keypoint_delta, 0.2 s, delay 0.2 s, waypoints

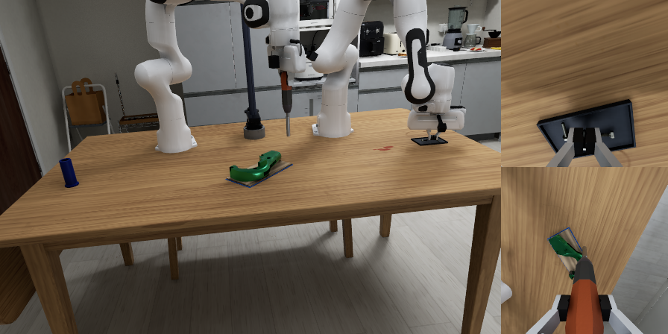R 103 195 1162, 1 100 0, 35 0 -94, 30. L 700 492 1376, -1 100 0, -98 -1 20, 3. Camera 519, -3 38 92, 100 7 0

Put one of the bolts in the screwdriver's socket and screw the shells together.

R500498500511500471489500529 L490471490505500500496500501
